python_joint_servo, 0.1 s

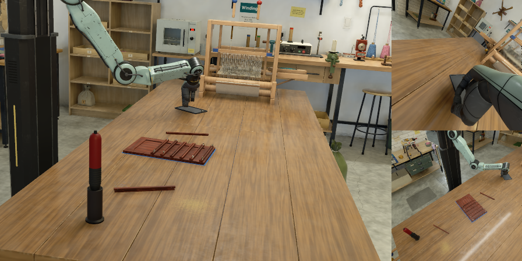R joints -37 29 73 35 -92 -70, 468 442 28, -2 -2 -100, -37 93 -1, 0, tips 23 49 127, 25 64 129, 8 54 76, -14 52 68. Torso joints 610. Base. Camera 1140 -1740 566, -26 93 -28, 96 29 7
arm.servo_j([-0.641, 0.500, 1.277, 0.617, -1.607, -1.221])
arm.gripper.move(0.000)
arm.move_thumb(0.023, 0.049, 0.127)
arm.move_index(0.025, 0.064, 0.129)
arm.move_middle(0.008, 0.054, 0.076)
arm.move_ring(-0.014, 0.052, 0.068)
torso.move(0.610)
base.move(0.000, 0.000, 0.000)

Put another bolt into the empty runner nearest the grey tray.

arm.servo_j([-0.560, 0.442, 1.385, 0.622, -1.668, -1.169])
arm.move_thumb(0.024, 0.053, 0.125)
arm.move_index(0.026, 0.060, 0.127)
arm.move_ring(-0.014, 0.051, 0.068)
